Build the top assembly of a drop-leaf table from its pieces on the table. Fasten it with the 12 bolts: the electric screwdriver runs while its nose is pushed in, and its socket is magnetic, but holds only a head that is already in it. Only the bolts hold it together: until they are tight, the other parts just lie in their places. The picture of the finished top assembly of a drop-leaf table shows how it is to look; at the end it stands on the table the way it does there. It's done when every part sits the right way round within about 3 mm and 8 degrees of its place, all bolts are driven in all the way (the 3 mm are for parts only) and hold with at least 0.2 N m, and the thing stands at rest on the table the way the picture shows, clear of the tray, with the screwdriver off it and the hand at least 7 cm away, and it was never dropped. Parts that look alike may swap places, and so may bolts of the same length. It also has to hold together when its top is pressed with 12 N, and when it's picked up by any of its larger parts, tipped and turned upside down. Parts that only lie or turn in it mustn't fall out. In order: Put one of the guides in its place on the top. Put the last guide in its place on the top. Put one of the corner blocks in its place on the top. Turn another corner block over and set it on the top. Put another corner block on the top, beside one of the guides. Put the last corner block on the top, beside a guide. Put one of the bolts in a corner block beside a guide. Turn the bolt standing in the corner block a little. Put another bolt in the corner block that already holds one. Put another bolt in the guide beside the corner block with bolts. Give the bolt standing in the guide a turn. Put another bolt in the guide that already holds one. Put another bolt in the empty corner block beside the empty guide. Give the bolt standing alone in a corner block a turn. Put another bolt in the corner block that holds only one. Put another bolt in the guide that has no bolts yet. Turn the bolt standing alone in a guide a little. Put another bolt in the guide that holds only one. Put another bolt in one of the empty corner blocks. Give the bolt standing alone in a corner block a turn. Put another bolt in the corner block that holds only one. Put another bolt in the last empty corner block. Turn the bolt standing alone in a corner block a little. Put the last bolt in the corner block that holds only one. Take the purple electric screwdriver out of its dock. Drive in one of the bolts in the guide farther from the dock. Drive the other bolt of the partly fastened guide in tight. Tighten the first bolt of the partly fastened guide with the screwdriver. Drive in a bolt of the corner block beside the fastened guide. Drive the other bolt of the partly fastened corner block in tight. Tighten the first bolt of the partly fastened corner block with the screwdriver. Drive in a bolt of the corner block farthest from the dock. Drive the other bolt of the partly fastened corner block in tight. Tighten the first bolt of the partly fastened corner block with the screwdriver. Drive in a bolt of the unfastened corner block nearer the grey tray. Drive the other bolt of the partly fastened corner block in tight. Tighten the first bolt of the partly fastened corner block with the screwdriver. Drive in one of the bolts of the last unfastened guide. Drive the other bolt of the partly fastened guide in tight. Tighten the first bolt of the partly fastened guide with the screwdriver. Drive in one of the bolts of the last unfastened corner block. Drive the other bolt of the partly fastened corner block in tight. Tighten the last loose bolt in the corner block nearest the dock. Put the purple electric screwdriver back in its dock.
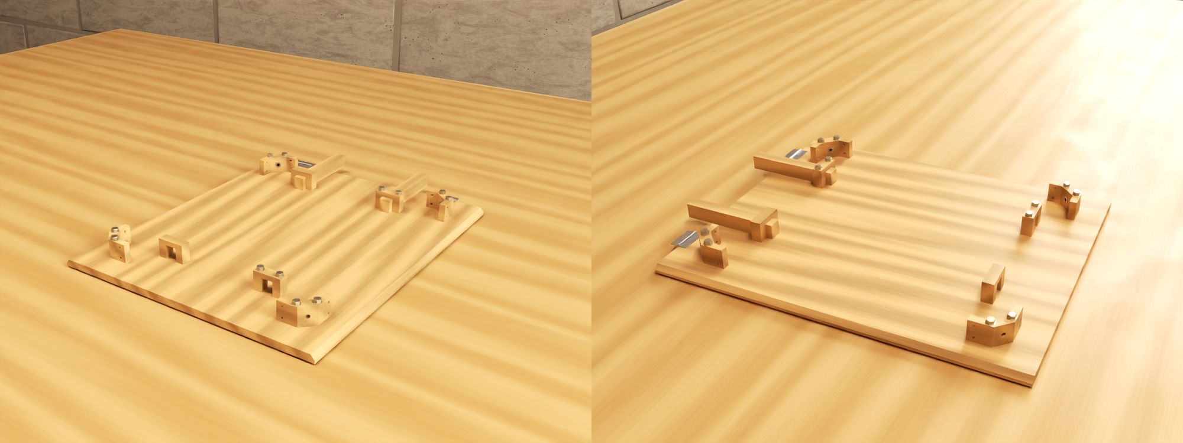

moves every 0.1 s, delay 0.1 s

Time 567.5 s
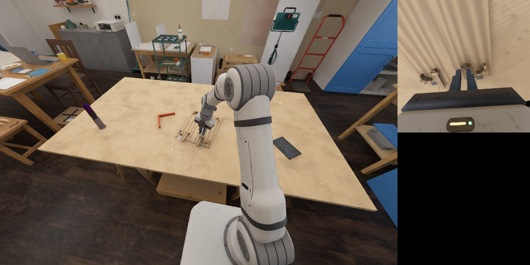C547 R508655392484598492583509445012e529538326 E510548

R555499491496506504500
R554499491496506505500
R553500491496507505500
R553500490496506504500
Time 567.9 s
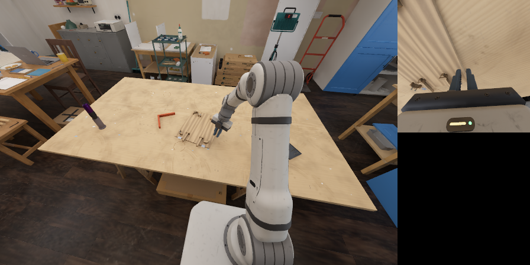C547 R531655388476596488577511437012e542536326 E510548

R553499489496506504500
R554498489496506504500
R554499490496506504500
R554499490495506504500
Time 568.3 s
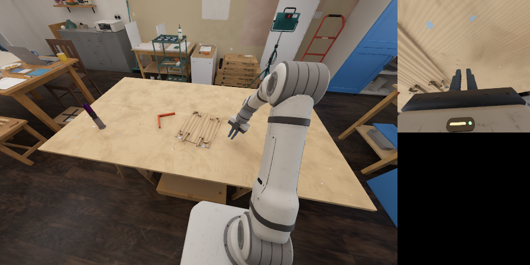C547 R553655384469594486570512430012e555537325 E510548

R554499490495506504500
R554498491495506504500
R553498491495506504500
R553499491495506504500
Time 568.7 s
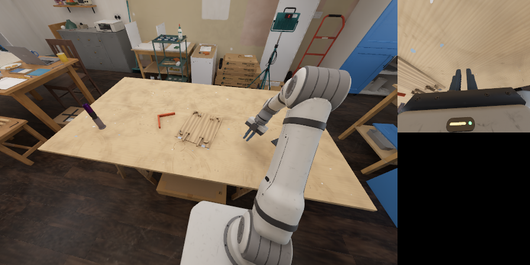C547 R575654380462591482563512424012e568540325 E510548

R554499491495506504500
R555498491495506503500
R554499492495505503500
R554499491494505504500
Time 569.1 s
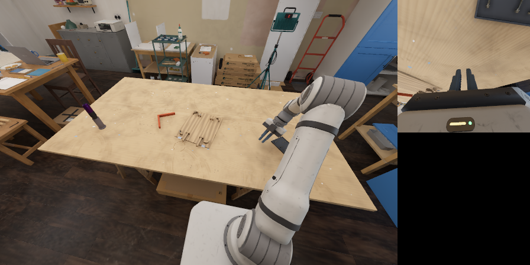C547 R597653377455587480556509418012e582546325 E510548

R554499491494505504500
R555498491494506504500
R553498491495506504500
R553499491495505504500
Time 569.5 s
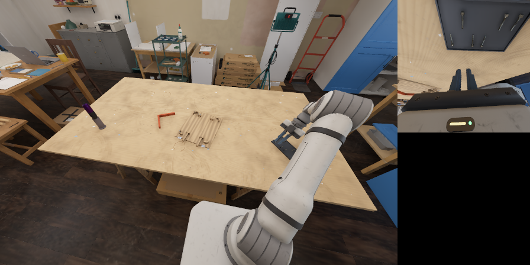C547 R619653373448582477549506413012e596556325 E510548

R553500491494505503500
R547503492494504503500
R538508493495504502500
R525512495497502502500
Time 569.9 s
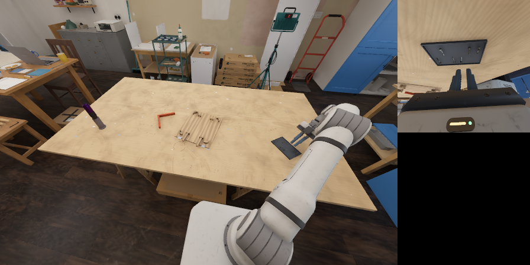C547 R639653370443578474543501410012e609571324 E510548

R514515497499501501500
R505513499
hold
hold
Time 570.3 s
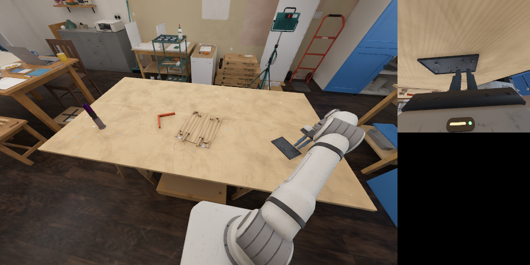C547 R645658368441576474541500409012e614581325 E510548

hold
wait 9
R500501500
R500506500
R501511500500499500500
